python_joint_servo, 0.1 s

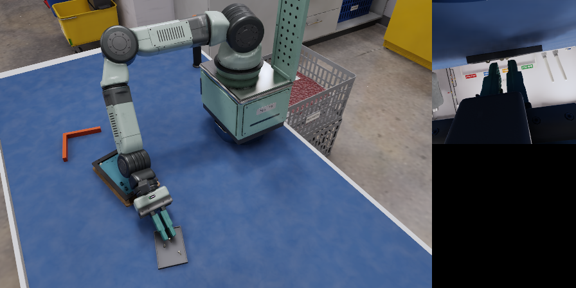R joints 14 85 39 96 65 25 18, 433 296 788, -2 88 -47, -100 -2 0, 12. Camera 574 795 1602, -37 -62 -69, -86 51 0
arm.servo_j([0.237, 1.477, 0.677, 1.673, 1.139, 0.437, 0.317])
arm.gripper.move(0.012)

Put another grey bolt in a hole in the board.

arm.servo_j([0.235, 1.488, 0.674, 1.664, 1.137, 0.438, 0.313])
